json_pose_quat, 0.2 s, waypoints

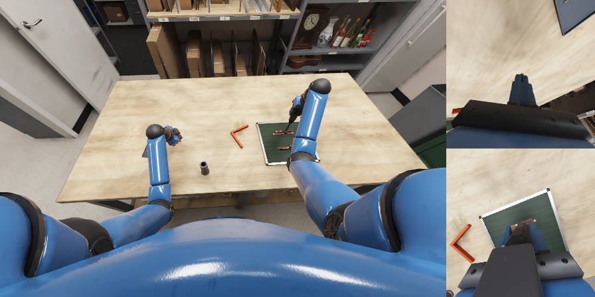R 664 -431 179, 33 -6 -94, -17 -99 1, 37. L 605 220 78, 49 -18 -85, 78 53 34, 2. Base. Camera 97 -3 773, 52 -3 -86, -6 -100 0
{"right": {"position": [0.664, -0.431, 0.179], "rotation": [0.017, 0.982, -0.083, 0.171], "gripper": 0.037}, "left": {"position": [0.605, 0.220, 0.078], "rotation": [0.266, 0.484, 0.832, 0.047], "gripper": 0.002}, "base": [0.000, 0.000, 0.000]}

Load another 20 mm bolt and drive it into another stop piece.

{"right": {"position": [0.664, -0.431, 0.175], "rotation": [0.016, 0.981, -0.084, 0.172], "gripper": 0.027}, "left": {"position": [0.596, 0.169, 0.087], "rotation": [0.313, 0.388, 0.867, -0.021], "gripper": 0.000}}
